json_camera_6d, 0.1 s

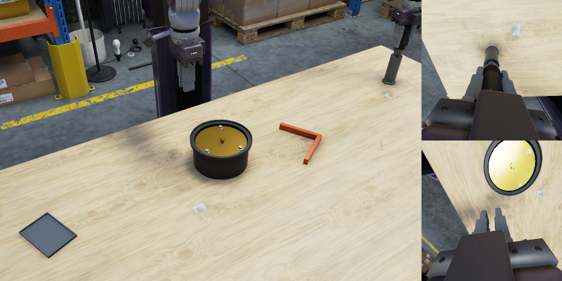R -61 -144 1036, -1 78 63, 46 56 -69, 16. L 657 -339 1406, 1 79 61, -96 19 -23, 34. Base. Camera 1517, 0 -79 -62
{"right": {"position": [-0.061, -0.144, 1.036], "rotation": [0.889, -0.282, 0.360, 0.457, 0.562, -0.689], "gripper": 0.016}, "left": {"position": [0.657, -0.339, 1.406], "rotation": [0.296, 0.585, -0.755, -0.955, 0.187, -0.230], "gripper": 0.034}, "base": [0.000, 0.000, 0.000]}

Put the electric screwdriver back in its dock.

{"right": {"position": [-0.062, -0.144, 1.036], "rotation": [0.889, -0.284, 0.359, 0.457, 0.562, -0.689], "gripper": 0.016}, "left": {"position": [0.657, -0.337, 1.407], "rotation": [0.296, 0.581, -0.758, -0.955, 0.185, -0.231], "gripper": 0.024}, "base": [0.000, 0.000, 0.000]}
